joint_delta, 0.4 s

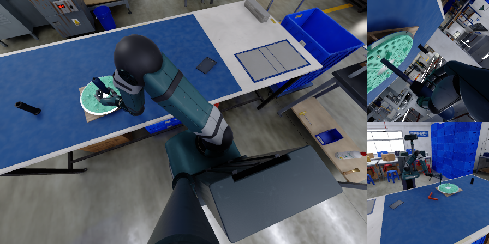R joints -46 38 124 -68 -88, 511 425 165, 98 16 -8, -16 99 -1, 24, tips 16 29 123, 22 67 125, 4 68 125. Torso joints 555. Base. Camera -7 155 721, 34 -12 -93, -33 -95 0

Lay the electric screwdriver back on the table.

R507430520558520485t501525491i499483494m499492498 B500500500
